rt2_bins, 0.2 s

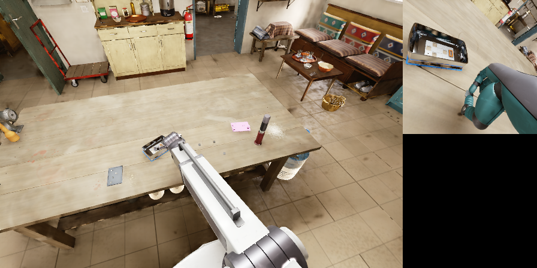R 671 119 70, -11 -3 -99, 98 -18 -10, 0, tips 17 37 104, 19 58 104, 7 33 75, -8 29 68, -17 31 60. Base. Camera 30 150 904, 65 -19 -73, -27 -96 0

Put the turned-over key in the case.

0 137 141 132 126 133 105 255 128 128 128 128 128 128 128 128 128 128 128 128 128 128 128 128 128 128
